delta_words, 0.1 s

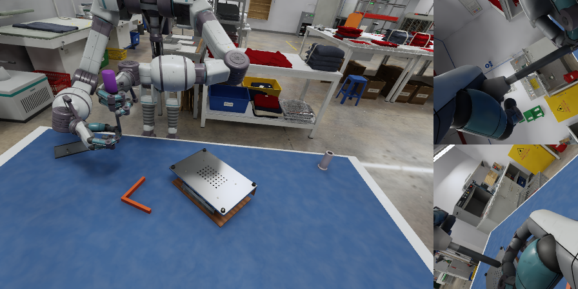R -306 471 639, 98 3 21, 20 17 -96, 0, tips 25 50 133, 29 64 136, 9 54 83. L -254 322 589, 67 3 -74, 74 8 67, 0, tips 48 -74 129, 29 -47 85, 8 -47 83. Base. Camera 1461, 6 60 80, 100 -10 0

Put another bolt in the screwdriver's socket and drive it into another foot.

R left 1 up 1 away 1 open 1t501503498i500498499m500500500 L up 1 tipaway 0t498496498i502490486m501490489 B500500500
